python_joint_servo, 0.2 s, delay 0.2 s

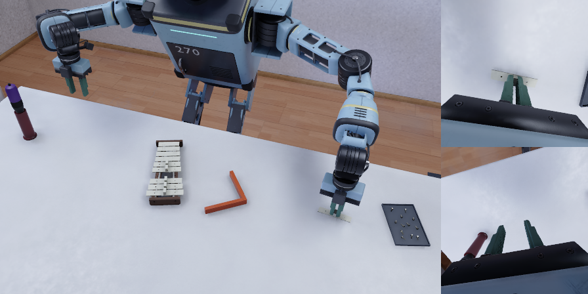R joints 97 66 -54 123 -90 107 53, 421 -330 173, 0 0 -100, 0 100 0, 40. L joints 119 66 -109 66 98 -71 -7, 526 583 17, 0 0 -100, 10 100 0, 7. Torso joints 362. Base. Camera 1373 517 965, -70 -25 -67, -33 94 0
right.servo_j([1.696, 1.156, -0.936, 2.139, -1.569, 1.873, 0.930])
right.gripper.move(0.040)
left.servo_j([2.074, 1.151, -1.901, 1.144, 1.711, -1.241, -0.130])
left.gripper.move(0.007)
torso.move(0.362)
base.move(0.000, 0.000, 0.000)

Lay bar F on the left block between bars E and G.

left.servo_j([2.103, 1.165, -1.888, 1.165, 1.698, -1.279, -0.120])
left.gripper.move(0.000)
